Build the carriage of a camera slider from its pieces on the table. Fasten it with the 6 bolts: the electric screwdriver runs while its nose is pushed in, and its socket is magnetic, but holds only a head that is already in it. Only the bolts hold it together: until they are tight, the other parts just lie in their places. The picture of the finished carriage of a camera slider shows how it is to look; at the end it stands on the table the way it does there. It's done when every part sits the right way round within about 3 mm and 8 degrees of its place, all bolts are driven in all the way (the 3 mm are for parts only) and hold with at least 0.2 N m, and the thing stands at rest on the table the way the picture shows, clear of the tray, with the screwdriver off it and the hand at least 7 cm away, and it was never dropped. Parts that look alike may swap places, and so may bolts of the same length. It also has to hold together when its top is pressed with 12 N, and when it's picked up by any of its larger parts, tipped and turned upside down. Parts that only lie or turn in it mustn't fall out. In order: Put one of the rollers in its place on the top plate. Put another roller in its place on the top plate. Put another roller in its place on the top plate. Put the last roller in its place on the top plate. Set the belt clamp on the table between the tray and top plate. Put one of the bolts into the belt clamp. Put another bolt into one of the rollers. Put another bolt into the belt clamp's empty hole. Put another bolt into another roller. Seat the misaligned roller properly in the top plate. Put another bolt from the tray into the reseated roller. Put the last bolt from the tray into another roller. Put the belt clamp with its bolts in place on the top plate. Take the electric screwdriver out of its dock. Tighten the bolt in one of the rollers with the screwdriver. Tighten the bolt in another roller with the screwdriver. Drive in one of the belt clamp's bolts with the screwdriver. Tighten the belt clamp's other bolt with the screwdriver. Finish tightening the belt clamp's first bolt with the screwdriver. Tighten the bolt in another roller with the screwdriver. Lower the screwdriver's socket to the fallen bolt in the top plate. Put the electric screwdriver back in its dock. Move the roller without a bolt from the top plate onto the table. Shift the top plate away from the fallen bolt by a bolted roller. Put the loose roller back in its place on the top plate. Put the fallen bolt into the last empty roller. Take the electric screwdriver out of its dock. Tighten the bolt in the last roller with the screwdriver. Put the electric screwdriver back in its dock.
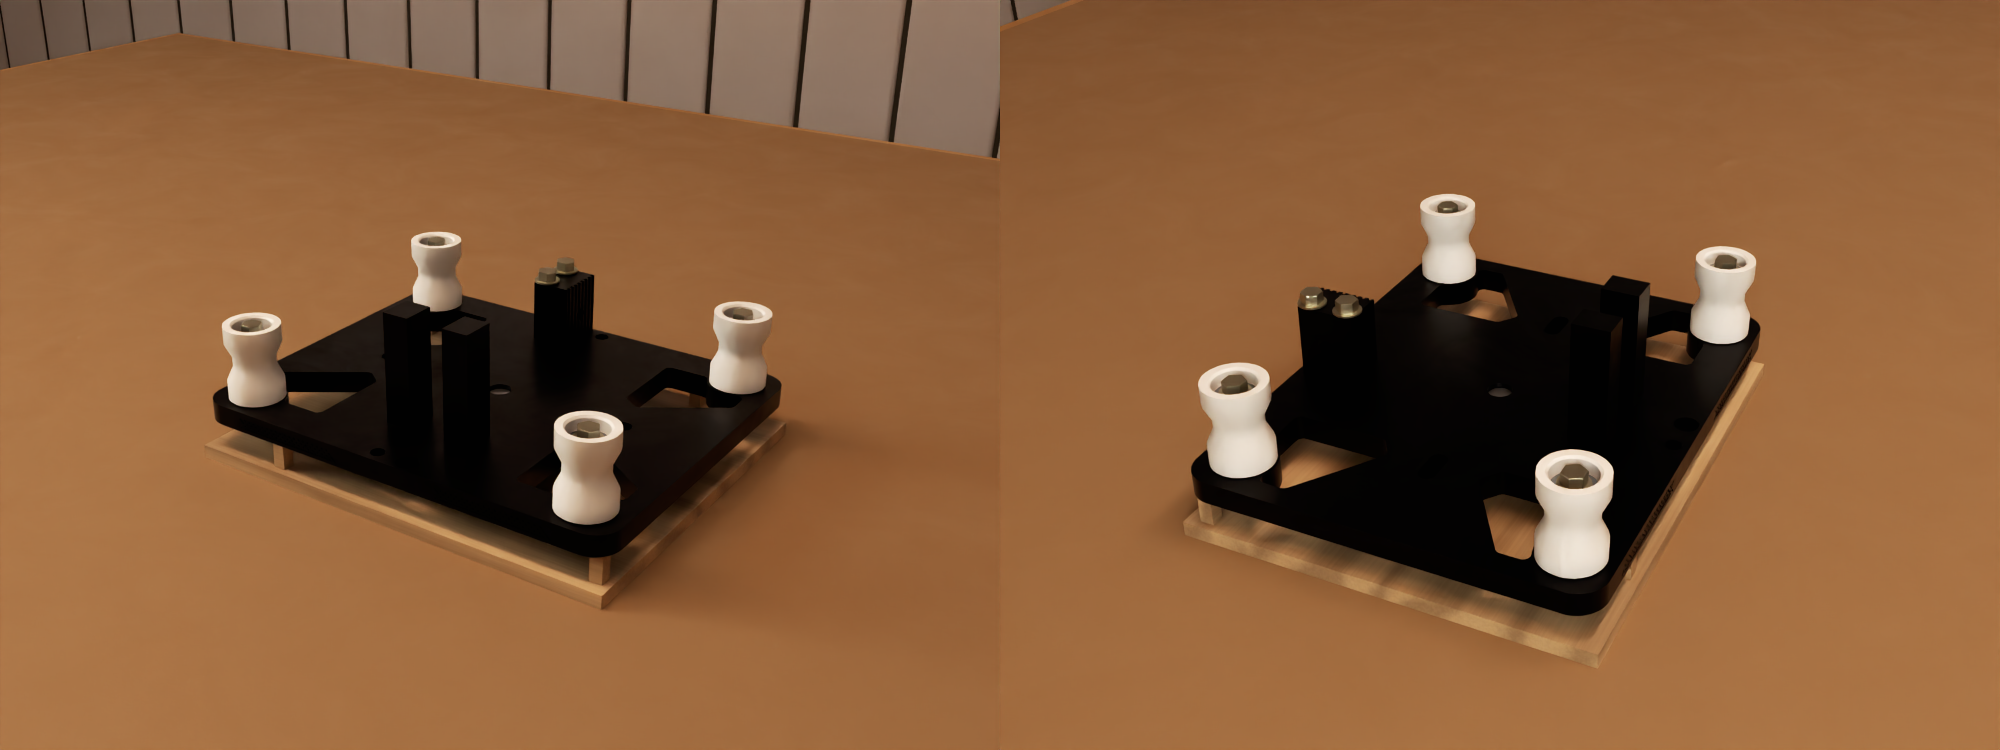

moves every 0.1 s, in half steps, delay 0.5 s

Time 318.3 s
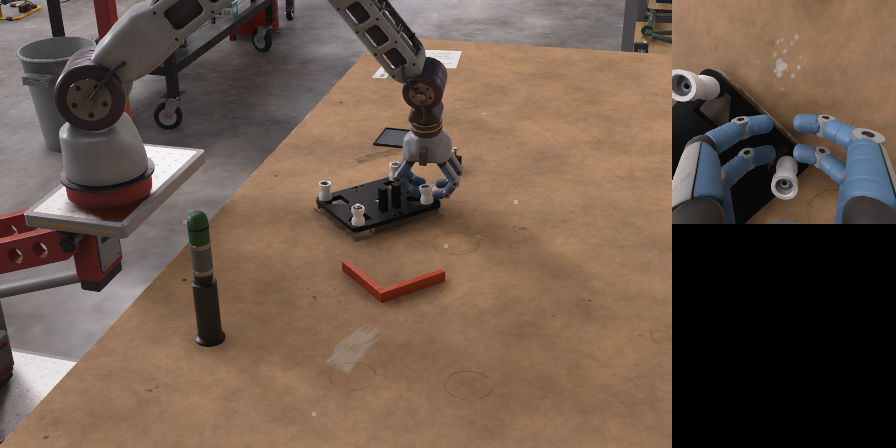C528 R538727710505598519597500474019t518482631i518517631m482517631r482483630e470596694

hold
hold
hold
hold
Rm500503503
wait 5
Rm500503502
hold
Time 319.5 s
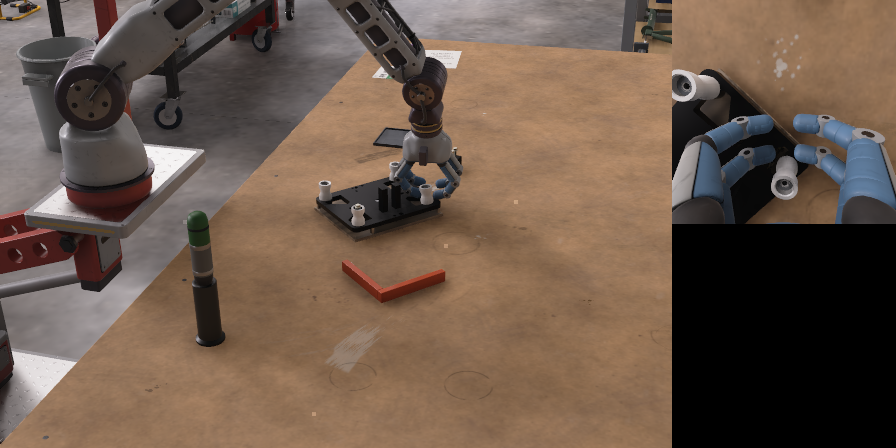C528 R538727710505598519597500475019t518482631i518517631m482518631r482483630e470596694

hold
hold
Rm500502502
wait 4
R500498500
R500488500
R500474500
R501460502m500499499
R501456502m500498498
